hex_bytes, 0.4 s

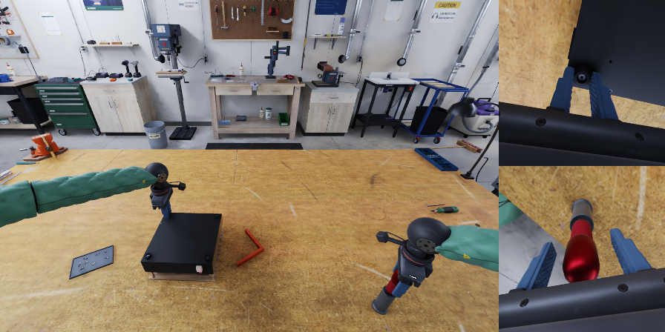R 448 647 359, 0 100 0, 51 0 86, 70. L -357 679 676, 0 100 0, 0 0 -100, 21. Camera 1570, 0 54 84, 100 0 0

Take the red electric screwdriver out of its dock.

7FE8018638008008005C6800800800800800800FF2
